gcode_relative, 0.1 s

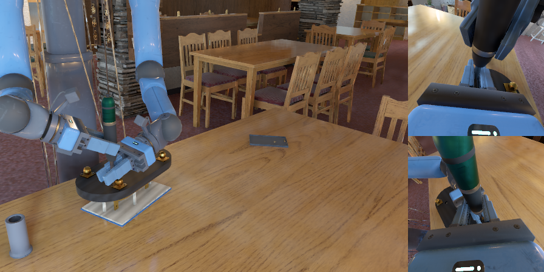R 528 -108 215, 11 88 -47, 99 -14 -4, 30. L 531 -126 139, 24 -92 -30, -96 -27 4, 14. Base. Camera 1292 -403 573, -74 55 -38, 58 81 3

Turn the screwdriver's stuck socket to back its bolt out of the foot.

T1 G91 G1 X-1.5 Y1.0 Z1.1 A-0.8 B-0.4 C0.0 S0.0
T2 G91 G1 X-0.3 Y0.4 Z0.1 A-0.3 B-0.1 C0.8 S0.0
